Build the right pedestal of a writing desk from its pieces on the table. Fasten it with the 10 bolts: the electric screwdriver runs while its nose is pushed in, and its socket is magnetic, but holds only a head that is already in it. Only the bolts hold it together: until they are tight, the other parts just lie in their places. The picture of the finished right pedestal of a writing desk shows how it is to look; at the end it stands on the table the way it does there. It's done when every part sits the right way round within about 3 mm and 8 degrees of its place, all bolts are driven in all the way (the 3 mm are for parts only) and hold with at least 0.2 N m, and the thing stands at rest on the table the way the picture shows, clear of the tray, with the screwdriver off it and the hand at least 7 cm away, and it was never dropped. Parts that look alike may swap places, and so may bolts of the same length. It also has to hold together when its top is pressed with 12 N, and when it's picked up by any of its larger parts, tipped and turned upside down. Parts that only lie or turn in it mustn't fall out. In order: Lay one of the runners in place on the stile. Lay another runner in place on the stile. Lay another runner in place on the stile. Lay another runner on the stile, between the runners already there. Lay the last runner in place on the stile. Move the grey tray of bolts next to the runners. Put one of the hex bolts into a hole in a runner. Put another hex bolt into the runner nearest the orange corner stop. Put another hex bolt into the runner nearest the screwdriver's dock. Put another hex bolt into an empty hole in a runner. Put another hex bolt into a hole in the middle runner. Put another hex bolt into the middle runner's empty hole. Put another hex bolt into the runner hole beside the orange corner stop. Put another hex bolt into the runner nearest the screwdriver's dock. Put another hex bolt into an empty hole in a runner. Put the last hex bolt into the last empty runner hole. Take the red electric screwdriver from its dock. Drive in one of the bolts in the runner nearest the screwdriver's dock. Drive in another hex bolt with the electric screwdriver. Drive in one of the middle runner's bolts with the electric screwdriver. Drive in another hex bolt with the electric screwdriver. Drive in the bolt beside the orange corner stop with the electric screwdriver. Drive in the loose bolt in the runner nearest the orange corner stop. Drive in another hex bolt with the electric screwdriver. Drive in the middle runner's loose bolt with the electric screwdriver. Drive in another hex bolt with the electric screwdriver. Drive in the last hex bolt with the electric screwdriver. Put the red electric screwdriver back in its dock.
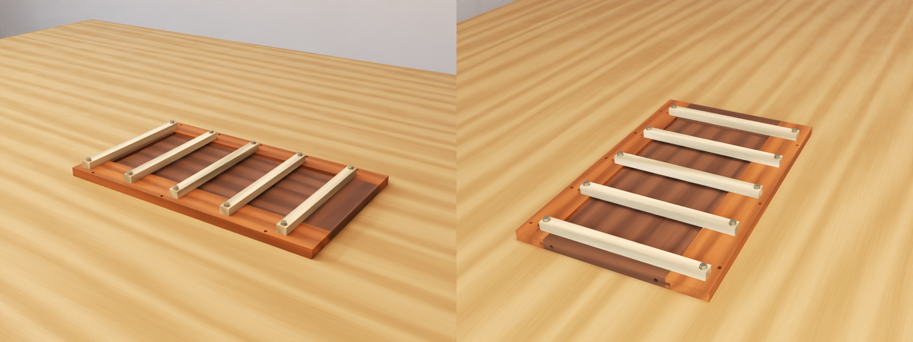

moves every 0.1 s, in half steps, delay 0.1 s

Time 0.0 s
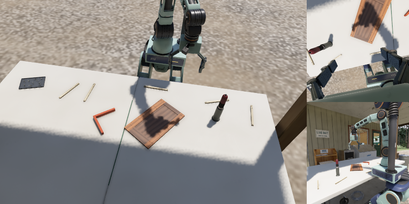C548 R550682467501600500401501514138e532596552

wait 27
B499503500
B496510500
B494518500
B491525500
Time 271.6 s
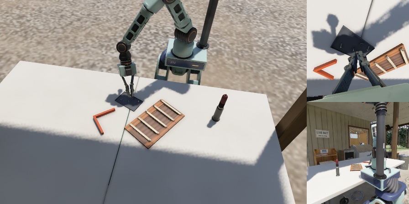C548 R483742480512593466593502537006e525610525

R575500435541462522500
R575498433539462526500
R575498433537462527500
R574498432533460530500
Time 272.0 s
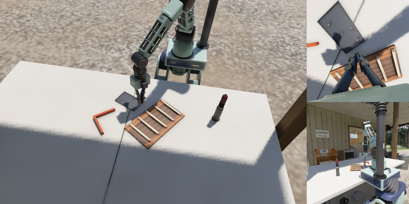C548 R498742466501600496578502562006e544611510

R571500433530460533500
R572500429529460535500
R572500431527462536500
R569500432524462537500
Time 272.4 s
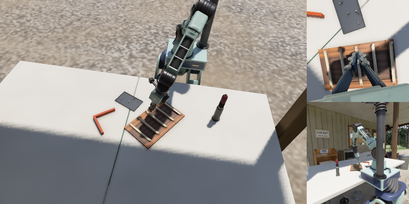C548 R514741451474595515556502583006e566619497

R570500435521460540500
R568502436516462541500
R564504439513464539500
R554508450509470531500
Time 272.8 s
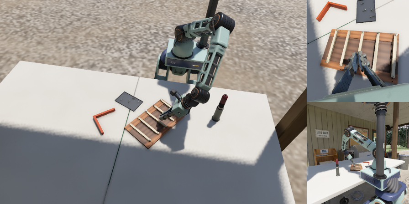C548 R529741437443580517530501595006e590632491

R540514464506478524500
R524518477503486514500
R510522491502492507500
R503522499
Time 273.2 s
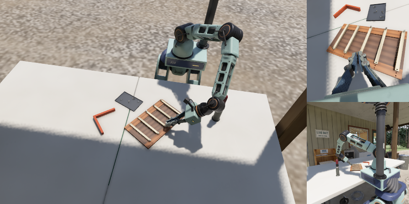C548 R536744430429570511515501599006e603643490

R499518502
hold
R500504500
hold
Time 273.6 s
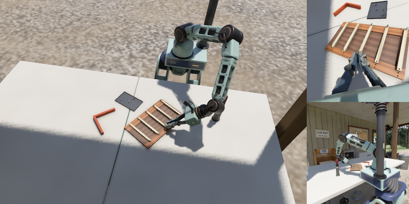C548 R536747430429570510515501599006e605646489

hold
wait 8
R500502500
R500504500
R500506500
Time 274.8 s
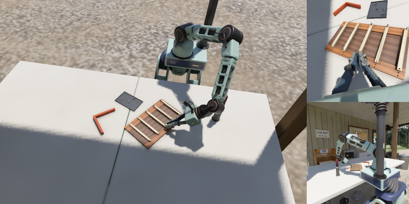C548 R536747430429570510515501599006e604646489

R500506500
R500506500
hold
hold
hold
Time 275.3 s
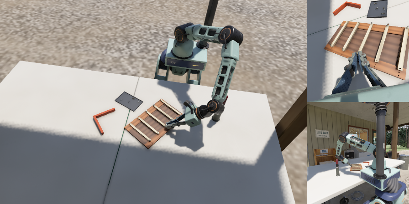C548 R536748430429570510515501599006e605647488

hold
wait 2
R500504500
hold
hold
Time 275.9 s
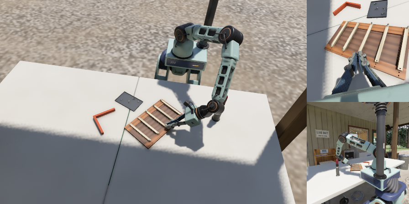C548 R536748430429569510515501599006e605647488

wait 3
R502500501
R502496501
R502496501
hold
R500502500
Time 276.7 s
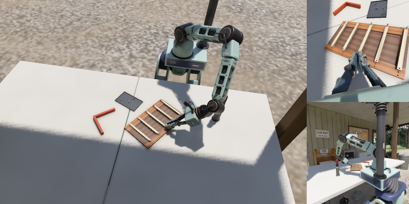C548 R537748430429570510515501599006e605646489

R500504500
R500504500
R500504500
hold
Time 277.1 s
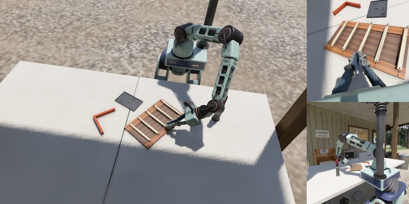C548 R537748430429570510515501599006e605647489

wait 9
R500502500
R500500500
R501498498
R499498497
hold
hold
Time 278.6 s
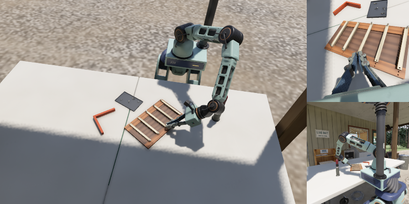C548 R537748430429570510515501599006e605647489

R500502500
R500504500
R500504500
hold
